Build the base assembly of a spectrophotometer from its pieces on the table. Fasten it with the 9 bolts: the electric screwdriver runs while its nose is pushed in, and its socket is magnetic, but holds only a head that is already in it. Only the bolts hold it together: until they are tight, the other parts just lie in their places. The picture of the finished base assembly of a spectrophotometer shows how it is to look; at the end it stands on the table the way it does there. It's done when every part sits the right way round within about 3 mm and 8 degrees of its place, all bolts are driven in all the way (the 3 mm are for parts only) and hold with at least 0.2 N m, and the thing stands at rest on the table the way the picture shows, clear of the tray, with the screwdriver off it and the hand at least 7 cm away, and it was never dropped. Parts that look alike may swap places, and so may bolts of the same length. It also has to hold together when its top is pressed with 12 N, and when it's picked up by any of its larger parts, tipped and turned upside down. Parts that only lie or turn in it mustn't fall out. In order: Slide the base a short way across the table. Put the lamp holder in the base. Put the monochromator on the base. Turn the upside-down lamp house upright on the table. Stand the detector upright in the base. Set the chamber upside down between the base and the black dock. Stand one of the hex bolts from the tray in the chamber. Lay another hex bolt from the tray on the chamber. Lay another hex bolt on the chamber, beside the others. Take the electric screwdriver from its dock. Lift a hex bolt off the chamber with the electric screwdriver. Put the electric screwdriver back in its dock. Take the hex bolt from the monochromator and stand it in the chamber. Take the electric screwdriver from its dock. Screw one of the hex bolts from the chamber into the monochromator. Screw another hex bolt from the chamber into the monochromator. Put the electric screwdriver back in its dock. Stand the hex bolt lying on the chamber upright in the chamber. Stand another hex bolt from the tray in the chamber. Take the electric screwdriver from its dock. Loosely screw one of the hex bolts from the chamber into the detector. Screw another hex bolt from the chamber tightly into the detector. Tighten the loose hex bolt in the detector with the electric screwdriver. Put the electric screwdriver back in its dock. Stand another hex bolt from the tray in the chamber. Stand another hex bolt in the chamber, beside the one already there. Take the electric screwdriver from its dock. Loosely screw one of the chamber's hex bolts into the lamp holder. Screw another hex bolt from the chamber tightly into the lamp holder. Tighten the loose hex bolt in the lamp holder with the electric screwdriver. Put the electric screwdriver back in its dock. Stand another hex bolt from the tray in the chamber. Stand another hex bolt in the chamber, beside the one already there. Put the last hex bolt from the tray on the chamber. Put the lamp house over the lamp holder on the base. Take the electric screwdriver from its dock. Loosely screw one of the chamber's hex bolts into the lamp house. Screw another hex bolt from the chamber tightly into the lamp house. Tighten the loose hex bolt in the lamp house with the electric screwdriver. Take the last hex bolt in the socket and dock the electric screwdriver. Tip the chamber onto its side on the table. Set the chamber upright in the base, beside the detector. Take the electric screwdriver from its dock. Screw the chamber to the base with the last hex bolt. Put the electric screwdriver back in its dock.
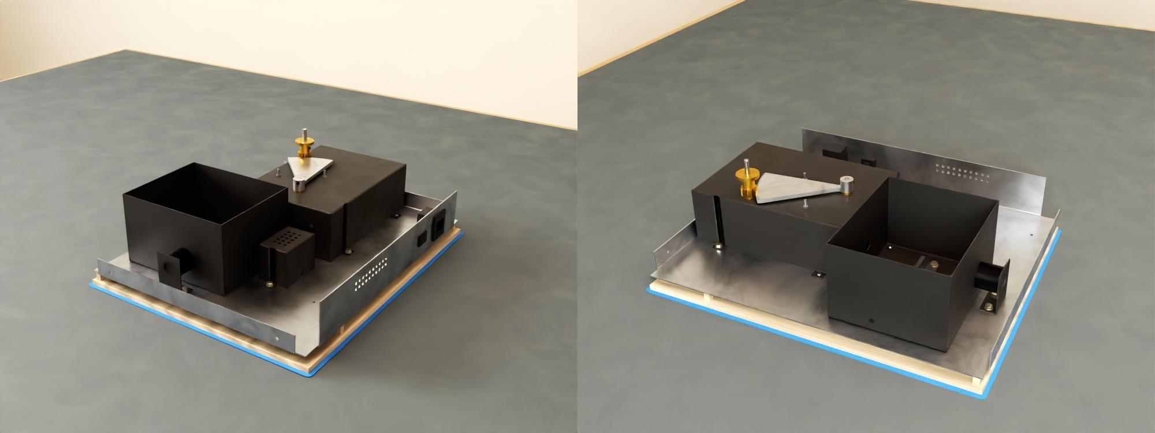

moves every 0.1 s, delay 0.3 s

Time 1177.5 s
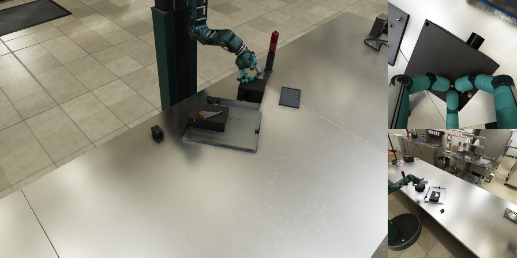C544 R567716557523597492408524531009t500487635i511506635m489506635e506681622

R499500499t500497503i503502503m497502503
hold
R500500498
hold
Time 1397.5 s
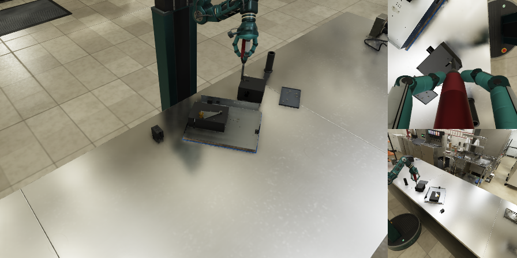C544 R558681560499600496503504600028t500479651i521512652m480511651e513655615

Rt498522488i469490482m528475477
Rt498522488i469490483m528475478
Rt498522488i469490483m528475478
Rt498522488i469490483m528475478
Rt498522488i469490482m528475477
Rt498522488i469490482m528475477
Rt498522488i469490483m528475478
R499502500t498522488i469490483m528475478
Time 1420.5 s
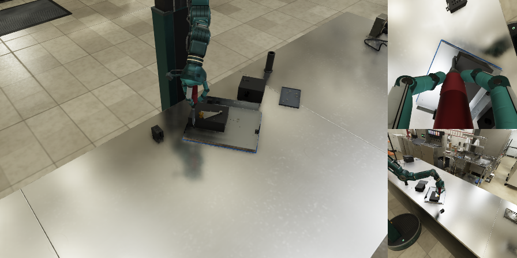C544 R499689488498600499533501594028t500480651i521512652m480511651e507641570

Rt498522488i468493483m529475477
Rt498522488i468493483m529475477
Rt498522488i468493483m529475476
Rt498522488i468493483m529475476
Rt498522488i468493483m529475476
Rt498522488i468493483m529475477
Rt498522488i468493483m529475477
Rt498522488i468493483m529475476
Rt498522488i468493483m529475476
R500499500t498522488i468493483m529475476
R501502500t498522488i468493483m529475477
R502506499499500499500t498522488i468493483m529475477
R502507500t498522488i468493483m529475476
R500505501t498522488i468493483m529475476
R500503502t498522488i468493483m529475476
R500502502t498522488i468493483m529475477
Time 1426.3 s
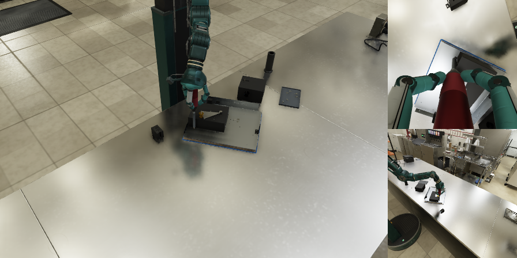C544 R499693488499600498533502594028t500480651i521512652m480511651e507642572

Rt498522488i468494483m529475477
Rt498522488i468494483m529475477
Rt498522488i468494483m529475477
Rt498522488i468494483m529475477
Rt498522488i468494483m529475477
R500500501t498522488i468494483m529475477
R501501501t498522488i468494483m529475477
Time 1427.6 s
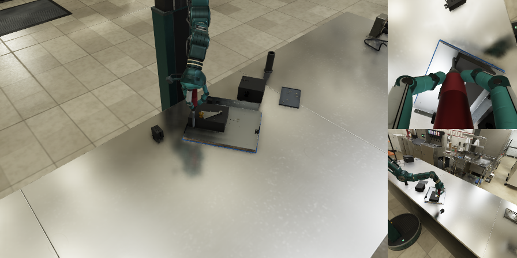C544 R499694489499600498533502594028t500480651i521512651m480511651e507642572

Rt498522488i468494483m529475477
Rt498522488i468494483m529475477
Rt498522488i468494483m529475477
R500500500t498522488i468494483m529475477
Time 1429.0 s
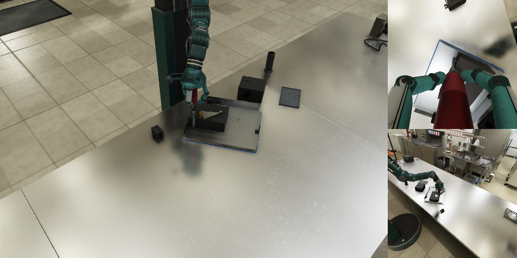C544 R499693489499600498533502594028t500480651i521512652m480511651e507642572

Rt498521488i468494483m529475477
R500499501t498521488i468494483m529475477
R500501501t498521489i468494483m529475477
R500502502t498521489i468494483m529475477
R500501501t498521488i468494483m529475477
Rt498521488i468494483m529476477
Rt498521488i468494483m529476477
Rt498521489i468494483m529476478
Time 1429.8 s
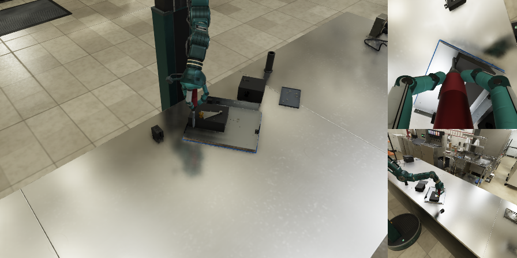C544 R499694489499600498533502594028t500480651i521512651m480511651e507642573

R500501500t498521489i468494483m529476477
Rt498521489i468494483m529476477
Rt498521489i468494483m529476477
Rt498521489i468494483m529476478
Rt498521489i468494483m529476478
R500500500t498521489i468494483m529476477
R500498500t498521489i468494483m529476477
R500497500t498521489i468494483m529475477
Rt498521489i468494483m529475477
Rt498521489i468494483m529475477
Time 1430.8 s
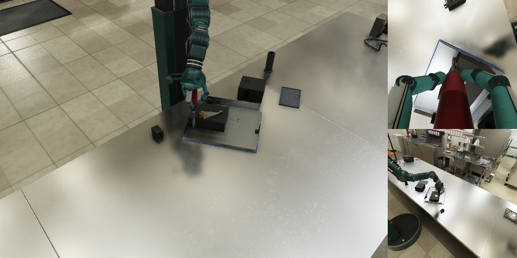C544 R499694489499600498533502594028t500480651i521512652m480511651e507642573

Rt498521489i467494483m529475477
R500498500t498521489i467494483m529475477
Rt498521489i467494483m529475477
Rt498521489i467494483m529475477
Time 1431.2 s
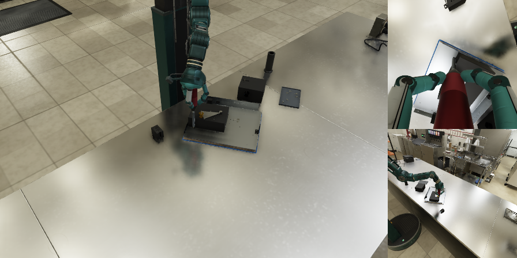C544 R499693489499600498533502594028t500480651i521512652m480511651e507642573

Rt498521489i467494483m529475477
Rt498521489i467494483m529475477
Rt498521489i467494483m529475477
Rt498521489i467494483m529475477
Rt498521489i467494483m529476477
Rt498521489i467494483m529476477
Rt498521489i467494483m529475477
Rt498521489i467494483m529475477
Rt498521489i467494483m529475477
R501499501t498521489i467494483m529476477
R502499501t498521489i467494483m529476477
Rt498521489i467494483m529475477
Rt498521489i467494483m529475477
Rt498521489i467494483m529475477
Rt498521489i467494483m529475477
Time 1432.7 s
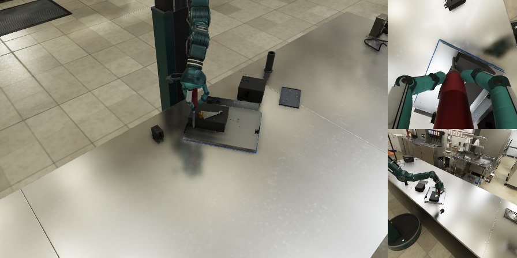C544 R499693489499600498533502594028t500480651i521512652m480511651e507642573

Rt498521489i467494483m529476477
Rt498521489i467494483m529476477
Rt498521489i467494483m529476477
R500498501501500499500t498521489i467494483m529475477
Rt498521489i467494483m529475477
Rt498521489i467494483m529475477
R500499501t498521489i467494483m529475477
Rt498521489i467494483m529475477
Rt498521489i467494483m529476477
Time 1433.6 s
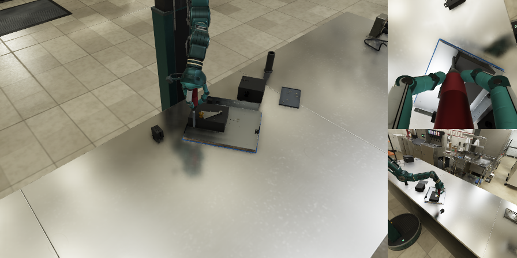C544 R499693489500600499533501594028t500480651i521512652m480511651e507642572

Rt498521489i467494483m529476477
Rt498521489i467494483m529475477
Rt498521489i467494483m529475477
Rt498521489i467494483m529475477
Rt498521489i467494483m529476477
R499499501t498521489i467494483m529476477
Rt498521489i467494483m529475477
Rt498521489i467494483m529476477
R500498502t498521489i467494483m529476477
Rt498521489i467494483m529476477
Rt498521489i467494483m529475477
Rt498521489i467494483m529475477
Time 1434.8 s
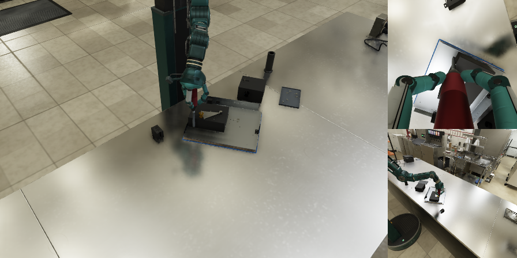C544 R499693489500600498533501594028t500480651i521512652m480511651e507642573

Rt498521489i467494483m529475477
Rt498521489i467494483m529476477
Rt498521489i467494483m529476477
R500500502t498521489i467494483m529476477
R500502503t498521489i467494483m529475477
Rt498521489i467494483m529475477
R501501501t498521489i467494483m529476477
Rt498521489i467494483m529476477
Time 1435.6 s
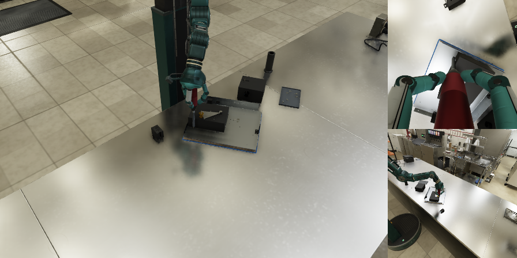C544 R499694489500600498533502594028t500479651i521512652m480511651e507643573

Rt498521489i467494483m529476477
Rt498521489i467494483m529476477
Rt498521489i467494483m529476477
Rt498521489i467494483m529476477
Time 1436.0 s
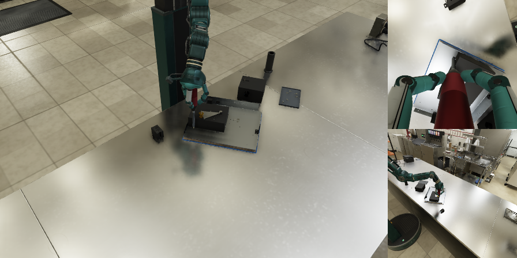C544 R499694489500600498533502594028t500480651i521512652m480511651e507642573

Rt498521489i467494483m529476477
Rt498521489i467494483m529476477
Rt498521489i467494483m529476477
R500500501t498521489i467494483m529476477
R500497500t498521489i467494483m529476477
Rt498521489i467494483m529476477
R500497501t498521489i467494483m530475477
Rt498521489i467494483m530475477
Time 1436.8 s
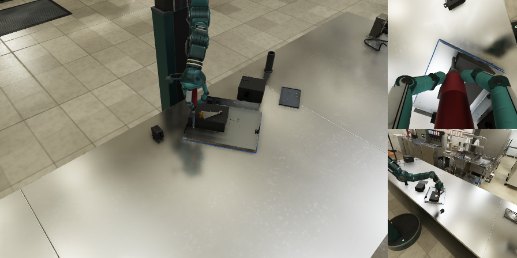C544 R499694489500600498533502594028t500479651i521512652m480511651e507642573

Rt498521489i467494483m529476477
Rt498521489i467494483m529476478
Rt498521489i467494483m529476477
Rt498521489i467494483m529476477
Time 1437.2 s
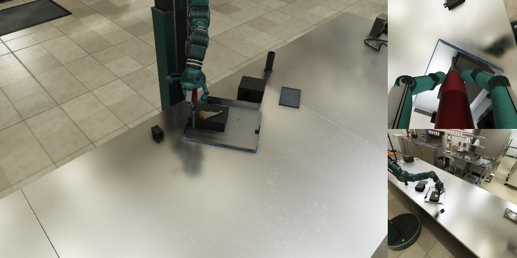C544 R499693489500600498533502594028t500479651i521512652m481511651e507642573

Rt498521489i467494483m529476477
Rt498521489i467494483m529476477
Rt498521489i467494483m529476477
Rt498521489i467494483m529476477
R501499502t498521489i467494483m529476477
Rt498521489i467494483m529476477
Rt498521489i467494483m529476477
Rt498521489i467494483m529476477
Rt498521489i467494483m529476477
Rt498521489i467494483m529476477
Rt498521489i467494483m529476477
Rt498521489i467494483m529476477
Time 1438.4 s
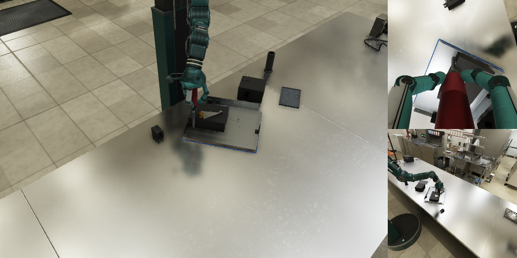C544 R499693489500600498533502594028t500479651i521512652m481511651e507643573

Rt498521489i467494483m529476477
Rt498521489i467494483m529476477
R501498502t498521489i467494483m529476477
Rt498521489i467494483m529476477
Rt498521489i467494483m529476477
R500499502501500500500t498521489i467494483m529476476
Rt498521489i467494483m529476476
Rt498521489i467494483m529476477
Rt498521489i467494483m529476477
Rt498521489i467494483m529476477
Rt498521489i467494483m529476477
Rt498521489i467494483m529476477
Rt498521489i467494483m529476477
R500500503t498521489i467494483m529476477
Rt498521489i467494483m529476477
Rt498521489i467494483m529476477
R500499502t498521489i467494482m529476476
Rt498521489i467494482m529476476
Rt498521489i467494483m529476477
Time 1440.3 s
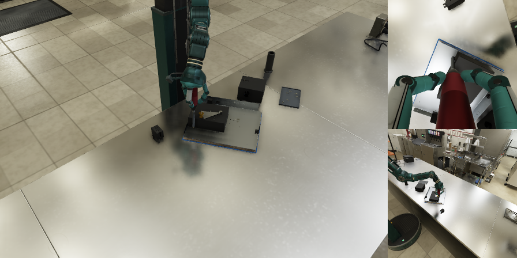C544 R499693490500600498533502594028t500480651i521512652m481511651e507643574

Rt498521489i467494483m529476477
Rt498521489i467494483m529476477
Rt498521489i467494482m529476476
Rt498521489i467494482m529476476
R501499503t498521489i467494482m529476476
Rt498521489i467494482m529476476
Rt498521489i467494482m529476476
R500499502t498521489i467494482m529476476
Rt498521489i467494482m529476476
Rt498521489i467494482m529476476
Rt498521489i467494482m529476476
Rt498521489i467494482m529476476
Rt498521489i467494482m529476476
R501499503t498521489i467494482m529476476
Rt498521489i467494482m529476476
Rt498521489i467494482m530476476
Rt498521489i467494482m530476476
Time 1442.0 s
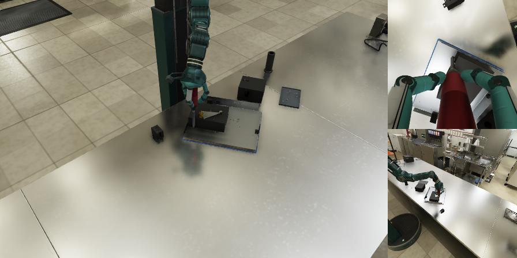C544 R499693490500600498533502594028t500480651i521512652m481511651e507643574

Rt498521489i467494482m530476476
Rt498521489i467494482m529476476
Rt498521489i467494482m529476476
Rt498521489i467494482m530476476
Rt498521489i467494482m530476476
Rt498521489i467494482m530476476
R500498502t498521489i467494482m529476476
R500495502t498521489i467494482m529476476
R500490502t498521489i467494482m530476476
R500487502t498521489i467494482m530476476
R500489503t498520489i467494482m529476476
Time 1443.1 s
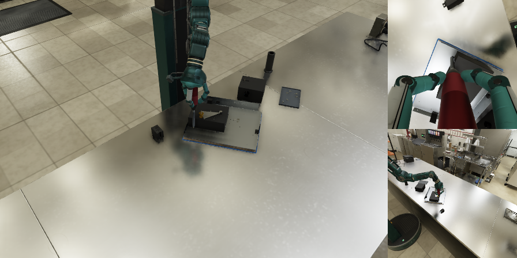C544 R499693490500600498533502594028t500480651i521512652m481511651e507643574

R500494502t498520489i467494482m529476476
Rt498520489i467494482m530476476
Rt498520489i467494482m530476476
Rt498520490i467494482m529476476
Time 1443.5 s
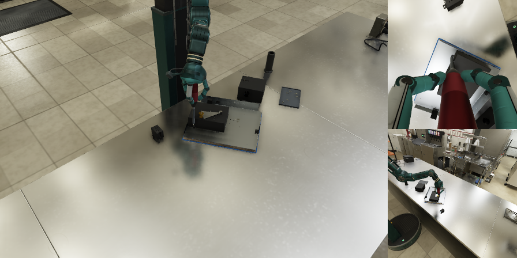C544 R499689491500600498533502594028t500480651i521512652m481511651e507643574

Rt498520490i467494482m529476476
Rt498520490i467494482m529476476
Rt498520490i467494482m530476476
Rt498520490i467494482m530476476
Rt498520490i467494482m530476476
Rt498520490i467494482m529476476
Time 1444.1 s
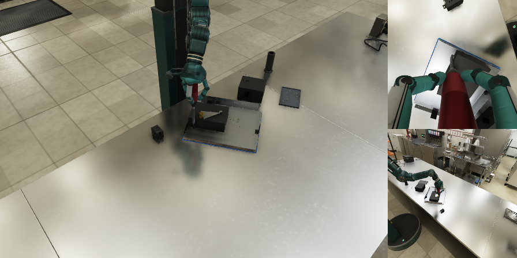C544 R499689491500600498533502594028t500480651i521512652m481511651e507643574

Rt498520490i467494482m529476476
Rt498520490i467494482m530476476
Rt498520490i467494482m530476476
Rt498520490i467494482m530476476
Rt498520490i467494482m529476476
Rt498520490i467494482m529476476
Rt498520490i467494482m530476476
Rt498520490i467494482m530476476
Rt498520490i467494482m530476476
Rt498520490i467494482m530476476
Rt498520490i467494482m530476476
Rt498520490i467494482m530476476
Rt498520490i467494482m530476476
Rt498520490i467494482m530476476
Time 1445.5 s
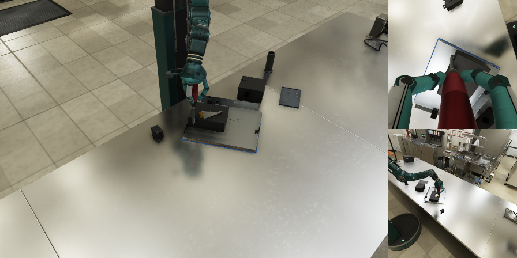C544 R499689491500600498533502594028t500480651i521512652m481511651e507643574

Rt498520490i467494482m530476476
Rt498520490i467494482m530476476
Rt498520490i467494482m530476476
Rt498520490i467494482m530476476
Rt498520490i467494482m530476476
Rt498520490i467494482m530476476
Rt498520490i467494482m530476476
Rt498520490i467494482m530476476
Rt498520490i467494482m530476476
Rt498520490i467494482m530476476
Rt498520490i467494482m530476476
Rt498520490i467494482m530476476
Rt498520490i467494482m530476476
Rt498520490i467494482m530476476
Rt498520490i467494482m530476476
Rt498520490i466494482m530476476
Rt498520491i466494482m530476476
Rt498520491i466494482m530476476
Rt498520490i467494482m530476476
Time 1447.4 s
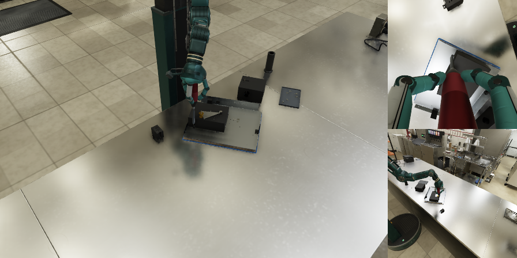C544 R499689491500600498533502594028t500479651i521512652m481511651e507643574

Rt498520490i467494482m530476476
Rt498520490i466494482m530476476
Rt498520490i466494482m530476476
Rt498520490i466494482m530476476
Rt498520490i466494482m530476476
Rt498520490i466494482m530476476
Rt498520490i466494482m530476476
Rt498520490i466494482m530476476
Rt498520490i466494482m530476476
Rt498520490i466494482m530476476
Rt498520490i466494482m530476476
Rt498520490i466494482m530476476
Rt498520490i466494482m530476476
Rt498520490i466494482m530476476
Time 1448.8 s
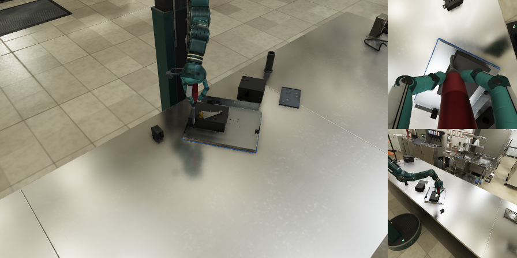C544 R499689491500600498533502594028t500479651i521512652m481511651e507643574

Rt498520490i466494482m530476476
Rt498520490i466494482m530476476
Rt498520490i466494482m530476476
Rt498520490i466494482m530476476
Rt498520490i466494482m530476476
Rt498520490i466494482m530476476
Rt498520490i466494482m530476476
Rt498520490i466494482m530476476
Rt498520490i466494481m530476475
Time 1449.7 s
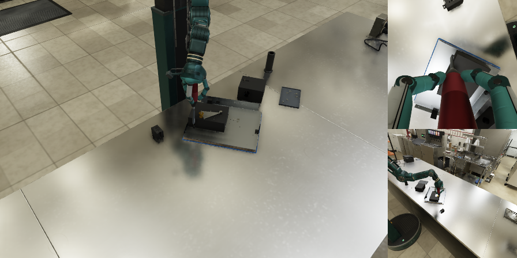C544 R499689491500600498533502594028t500479651i521512652m481511651e507643574

Rt498520490i466494481m530476475
Rt498520490i466494482m530476476
Rt498520490i466494482m530476476
Rt498520490i466494482m530476476
Rt498520490i466494481m530476475
Rt498520490i466494481m530476475
Rt498520490i466494482m530476476
Rt498520490i466494482m530476476
Rt498520490i466494482m530476476
Rt498520490i466494481m530476475
Rt498520490i466494481m530476475
Rt498520490i466494481m530476475
Rt498520490i466494482m530476476
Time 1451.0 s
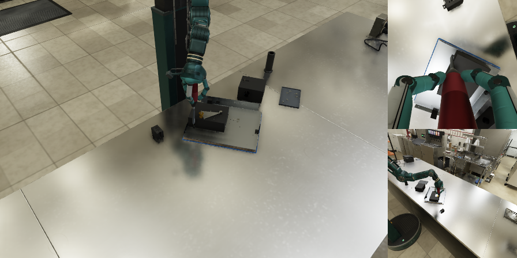C544 R499689491500600498533502594028t500479651i521512652m481511651e507643574

Rt498520490i466494482m530476476
Rt498520490i466494481m530476475
Rt498520490i466494481m530476475
R500500496503500500500t498520490i466494481m530476475
R499501489507500499500t498520490i466494482m530476476
R499500488507500499500t498520490i466494482m530476476
Rt498520490i466494482m530476476
Rt498520490i466494481m530476475
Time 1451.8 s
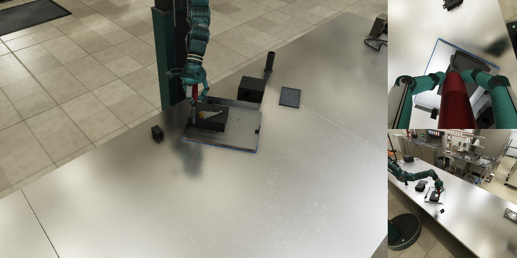C544 R499689489500600501533499594028t500479651i521512652m481511651e507640569

Rt498520490i466494481m530476475
Rt498520490i466494481m530476475
Rt498520490i466494482m530476476
Rt498520490i466494482m530476476
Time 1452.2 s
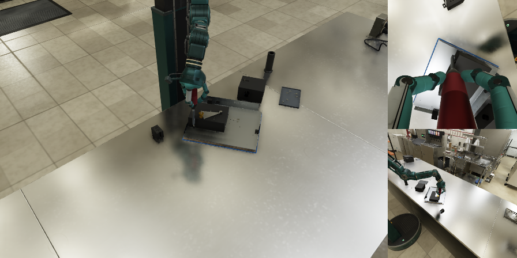C544 R499690487501600506533494594028t500480651i521512652m481511651e506638566

Rt498520490i466494481m530476475
R500499500t498520490i466494481m530476475
Rt498520490i466494481m530476475
Rt498520490i466494482m530476476
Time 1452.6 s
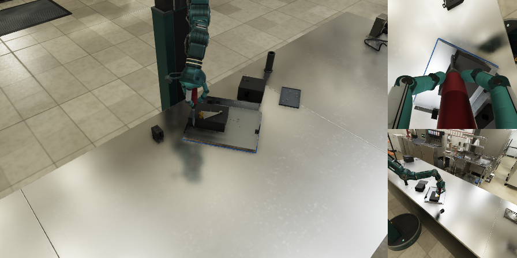C544 R499689487501600506533495594028t500480651i521512652m481511651e506638566

Rt498519490i466494482m530476476
Rt498519490i466494481m530476475
Rt498520490i466494481m530476475
Rt498519490i466494481m530476475
Rt498519491i466494482m530476476
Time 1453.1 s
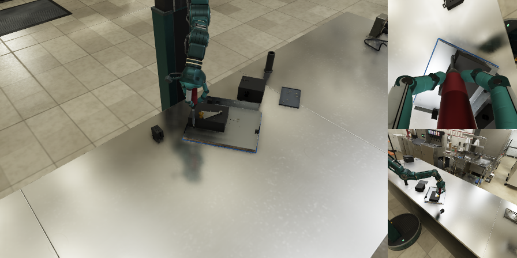C544 R499690487501600505533495594028t500480651i521512652m481511651e506638566

Rt498519491i466494482m530476476
Rt498519490i466494481m530476475
Rt498519490i466494481m530476475
Rt498519490i466494481m530476475
Rt498519491i466494482m530476476
Rt498519491i466494482m530476476
Rt498519490i466494481m530476475
Rt498519490i466494481m530476475
Rt498519490i466494481m530476475
Rt498519491i466494482m530476476
Rt498519491i466494482m530476476
Rt498519490i466494481m530476475
Rt498519490i466494481m530476475
Rt498519490i466494481m530476475
Rt498519490i466494481m530476475
Rt498519491i466494482m530476476
Rt498519491i466494482m530476476
Rt498519490i466494481m530476475
Rt498519490i466494481m530476475
Rt498519490i466494481m530476475
Rt498519490i466494481m530476475
Rt498519490i466494481m530476475
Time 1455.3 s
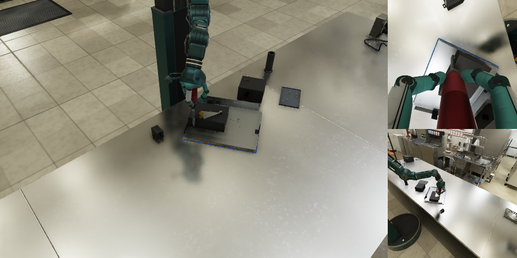C544 R499690487501600505533495594028t500480651i521512652m481511651e506638566

Rt498519491i466494482m530476476
Rt498519491i466494482m530476476
Rt498519490i466494481m530476475
Rt498519490i466494481m530476475
Rt498519490i466494481m530476475
Rt498519490i466494481m530476475
Rt498519490i466494481m530476475
Rt498519490i466494481m530476475
Rt498519490i466494481m530476475
Rt498519490i466494481m530476475
Rt498519491i466494481m530476476
Rt498519491i466494481m530476476
Rt498519490i466494481m530476475
Rt498519490i466494481m530476475
Rt498519490i466494481m530476475
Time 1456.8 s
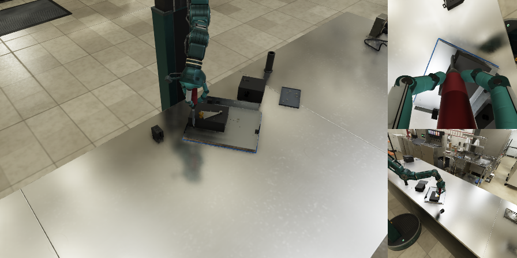C544 R499690487501600505533495594028t500480651i521512652m481511651e506638566

Rt498519490i466494481m530476475
Rt498519491i466494481m530476476
Rt498519491i466494481m530476476
Rt498519490i466494481m530476475
Rt498519491i466494481m530476475
Rt498519490i466494481m530476475
Rt498519490i466494481m530476475
Rt498519490i466494481m530476475
Rt498519491i466494481m530476476
Rt498519491i466494481m530476476
Rt498519491i466494481m530476475
Rt498519491i466494481m530476475
